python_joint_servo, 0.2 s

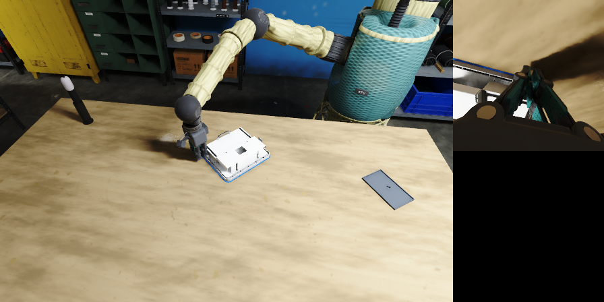R joints 119 30 31 57 -41 -79 25, 933 -437 32, -10 4 -99, -34 -94 0, 6. Torso joints 393. Base. Camera 1423 15 750, -57 -38 -73, -55 84 -1
arm.servo_j([2.075, 0.530, 0.548, 0.987, -0.721, -1.371, 0.444])
arm.gripper.move(0.006)
torso.move(0.393)
base.move(0.000, 0.000, 0.000)

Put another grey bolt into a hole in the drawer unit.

arm.servo_j([2.069, 0.528, 0.548, 0.979, -0.716, -1.382, 0.439])
arm.gripper.move(0.000)
